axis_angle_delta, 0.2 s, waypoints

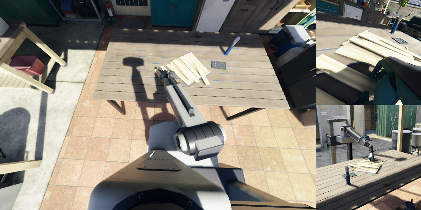R 662 79 1, 28 16 -95, 54 -84 2, 13, tips 17 23 105, 18 70 105, 7 32 70, -8 29 64, -17 31 57. Base. Camera 10 173 884, 36 1 -93, 3 -100 0

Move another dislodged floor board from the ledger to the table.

position: 0.0 0.0 0.0; gripper: 1.0; thumb: 0.0 0.0 -0.1; index: 0.0 -0.1 0.0; middle: 0.0 -0.1 0.0; ring: 0.0 0.0 0.0; little: 0.0 0.0 0.1
base: 0.0 0.0 0.0
